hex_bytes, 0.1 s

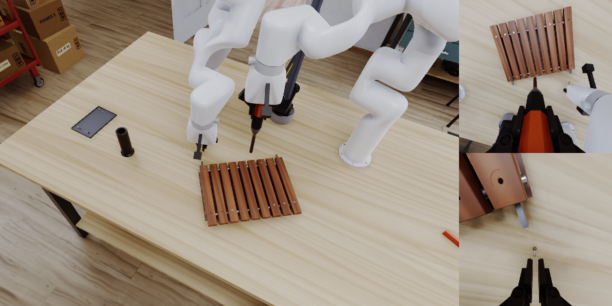R -37 840 708, -2 99 17, -99 -4 10, 8. L 132 591 638, 0 100 1, -100 0 2, 31. Camera 887, 6 78 62, 100 -8 0

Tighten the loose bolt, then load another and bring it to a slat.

8097FC826800800800E62800800800800800800FFF
